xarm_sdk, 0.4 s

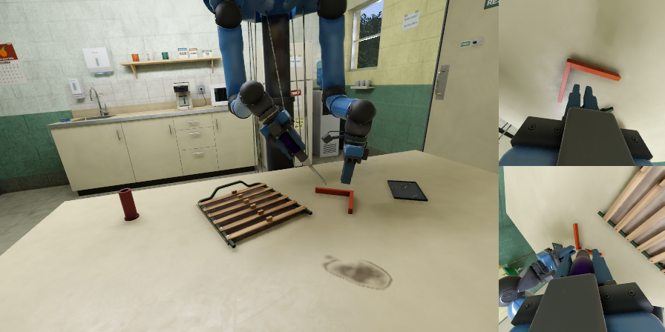R 508 -11 199, 16 56 -81, -22 -78 -59, 39. L 484 158 80, -1 -15 -99, 96 -27 3, 11. Base. Camera 1224 -130 412, -94 -4 -33, -2 100 -8
right.set_servo_cartesian([507.8, -11.2, 199.2, -144.1, -0.2, -15.8])
right.set_gripper_position(351)
left.set_servo_cartesian([484.2, 158.1, 79.7, 178.0, 8.4, 74.1])
left.set_gripper_position(96)
base.move(0.0, 0.0, 0.0)

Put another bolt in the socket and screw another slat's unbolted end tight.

right.set_servo_cartesian([525.0, -4.8, 198.4, -157.8, -6.2, -6.4])
right.set_gripper_position(265)
left.set_servo_cartesian([477.7, 184.5, 83.6, 176.7, 7.0, 56.8])
base.move(0.0, -0.1, 0.0)
